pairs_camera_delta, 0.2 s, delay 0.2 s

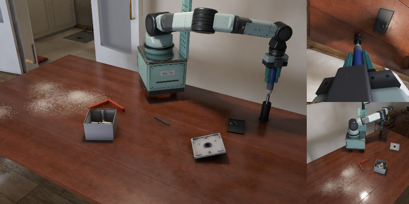R 538 -103 1429, 1 87 49, -100 4 -5, 29. Camera 820, 1 -87 -49

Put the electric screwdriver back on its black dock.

position x=+1 y=+12 z=+7 rotation rx=-0.1 ry=-0.1 rz=+0.3 grip=-29
